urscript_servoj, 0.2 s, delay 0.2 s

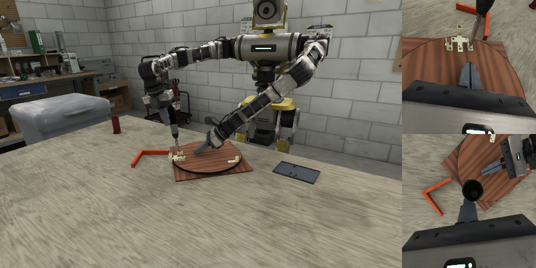R joints 83 26 -85 43 -84 95 4, 568 -242 178, -18 15 -97, -20 96 19, 0. L joints 77 -2 -129 67 -12 -7 -70, 494 -155 34, 35 -70 -62, -90 -44 -1, 2. Torso joints 434. Base. Camera 1280 328 481, -80 -47 -37, -49 87 -4
servoj([1.4530, 0.4584, -1.4780, 0.7509, -1.4732, 1.6538, 0.0725]) # right
rq_move(255) # right
servoj([1.3462, -0.0370, -2.2555, 1.1674, -0.2140, -0.1260, -1.2182]) # left
rq_move(251) # left
set_torso([0.434])
set_base([0.000, 0.000, 0.0000])

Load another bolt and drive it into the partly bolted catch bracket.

rq_move(255) # left
set_base([0.000, 0.000, -0.0002])
